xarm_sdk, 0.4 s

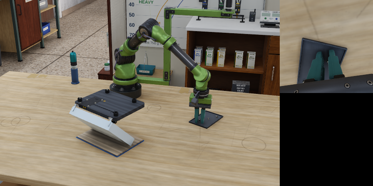R 233 422 15, -2 0 -100, 0 -100 0, 15. Camera 1824 575 840, -88 -24 -40, -26 97 -1
arm.set_servo_cartesian([233.3, 421.7, 15.2, -180.0, 1.0, -0.2])
arm.set_gripper_position(137)

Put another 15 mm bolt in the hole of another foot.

arm.set_servo_cartesian([232.0, 419.9, 16.5, -180.0, 1.0, -0.2])
arm.set_gripper_position(1)
